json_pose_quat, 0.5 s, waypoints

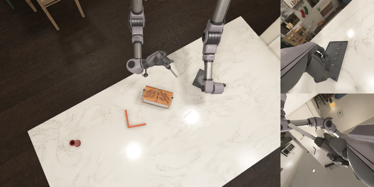R 372 -44 418, 55 70 45, -79 61 2, 0, tips 64 97 78, 20 32 76, 5 29 63, -10 28 59, -27 39 71. L 347 247 23, 0 0 -100, 94 33 0, 1, tips 15 -35 108, 22 -58 110, 5 -44 74, -11 -40 66, -27 -38 59. Base. Camera 820 -215 1358, -29 0 -96, 2 100 0
{"right": {"position": [0.372, -0.044, 0.418], "rotation": [0.762, -0.222, 0.473, 0.384], "gripper": 0.000, "thumb": [0.064, 0.097, 0.078], "index": [0.020, 0.032, 0.076], "middle": [0.005, 0.029, 0.063], "ring": [-0.010, 0.028, 0.059], "little": [-0.027, 0.039, 0.071]}, "left": {"position": [0.347, 0.247, 0.023], "rotation": [0.002, 0.577, 0.817, -0.001], "gripper": 0.001, "thumb": [0.015, -0.035, 0.108], "index": [0.022, -0.058, 0.110], "middle": [0.005, -0.044, 0.074], "ring": [-0.011, -0.040, 0.066], "little": [-0.027, -0.038, 0.059]}, "base": [0.000, 0.000, 0.000]}

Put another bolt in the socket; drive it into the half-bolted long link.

{"right": {"position": [0.373, -0.044, 0.418], "rotation": [0.761, -0.222, 0.474, 0.383], "thumb": [0.065, 0.095, 0.080], "index": [0.020, 0.033, 0.071], "middle": [0.005, 0.031, 0.059], "ring": [-0.010, 0.029, 0.056], "little": [-0.027, 0.040, 0.069]}, "left": {"position": [0.344, 0.251, 0.012], "rotation": [0.002, 0.583, 0.812, -0.001], "index": [0.022, -0.058, 0.109], "ring": [-0.011, -0.040, 0.065]}}
